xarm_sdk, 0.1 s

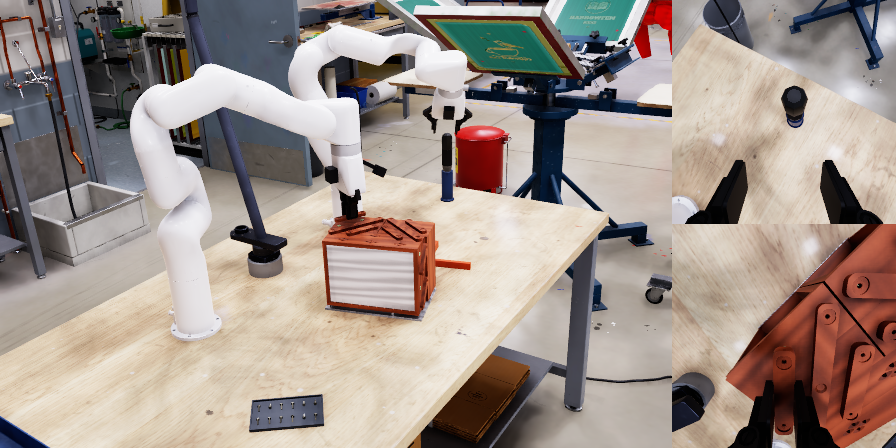R 290 35 236, 0 0 -100, 88 -47 0, 16. L 234 653 286, -31 37 -88, 86 51 -9, 62. Camera 1299 -1315 907, -57 73 -39, 80 59 -7
right.set_servo_cartesian([289.5, 34.5, 236.0, 179.8, 0.2, 62.1])
right.set_gripper_position(150)
left.set_servo_cartesian([234.2, 652.7, 286.3, -174.3, -28.1, 118.1])
left.set_gripper_position(596)

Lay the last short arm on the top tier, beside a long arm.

right.set_servo_cartesian([289.5, 34.7, 236.1, 179.8, 0.2, 62.1])
right.set_gripper_position(5)
left.set_servo_cartesian([222.1, 682.3, 275.2, -179.2, -29.9, 116.1])
